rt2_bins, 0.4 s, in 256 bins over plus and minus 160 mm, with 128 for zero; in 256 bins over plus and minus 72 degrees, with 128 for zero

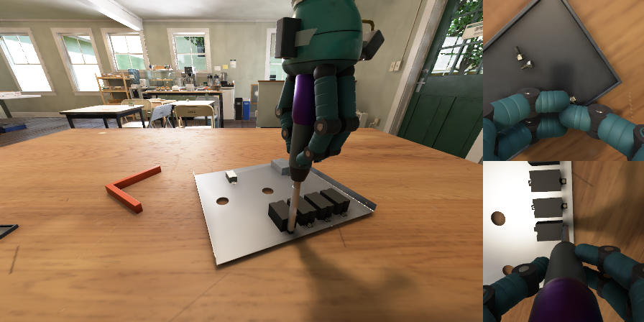R 410 -80 155, 1 -1 -100, -94 -35 -1, 20, tips 0 -19 145, 12 18 146, -12 18 147. L 347 443 18, -4 -5 -100, -62 -78 6, 0, tips 0 5 129, 12 -4 130, -12 -3 130. Base. Head 0 24. Camera 194 0 232, 91 0 -41, 0 -100 0

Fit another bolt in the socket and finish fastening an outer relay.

0 128 128 128 128 128 128 246 128 128 128 128 128 128 128 128 128 128 128 130 128 128 128 255 128 128 128 128 128 128 128 128 128 128 128 128 128 128
